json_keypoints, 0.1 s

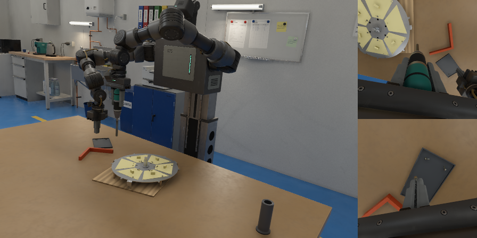R 422 -312 834, 1 -6 -100, -99 -13 0, 2. L 501 -51 1052, 1 0 -100, 8 -100 1, 36. Base. Camera 1362 953 1353, -77 -58 -26, -61 79 7
{"right": {"points": [420.8, -305.5, 953.9, 432.5, -310.9, 834.1, 411.1, -313.7, 834.1]}, "left": {"points": [499.2, -50.8, 1172.0, 502.9, -79.1, 1052.2, 498.3, -23.7, 1051.9]}, "base": [0.0, 0.0, 0.000]}

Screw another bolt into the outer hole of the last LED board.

{"right": {"points": [425.1, -304.4, 956.0, 441.1, -311.1, 836.8, 423.9, -321.3, 836.8]}, "left": {"points": [498.5, -51.0, 1173.2, 500.8, -61.8, 1053.3, 499.1, -41.9, 1053.2]}, "base": [0.0, -0.1, 0.000]}
